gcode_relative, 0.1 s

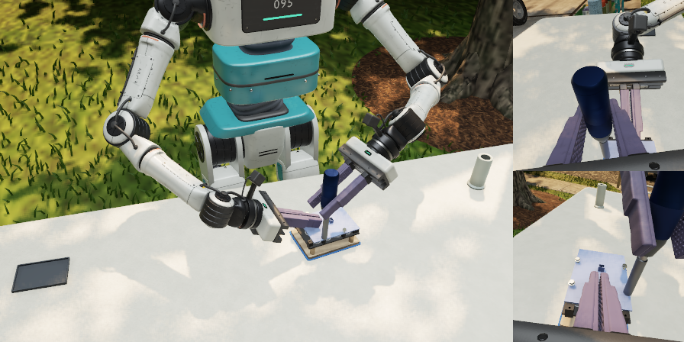R 459 -39 64, -2 90 -43, 100 3 1, 2. L 509 -57 153, 15 -84 -52, -98 -18 0, 32. Base. Camera 1190 -456 831, -75 28 -60, 35 94 0

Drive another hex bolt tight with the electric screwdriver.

T1 G91 G1 X0.0 Y0.0 Z0.0 A0.0 B0.0 C0.0 S6.2
T2 G91 G1 X0.0 Y0.0 Z0.0 A0.0 B0.0 C0.0 S22.5
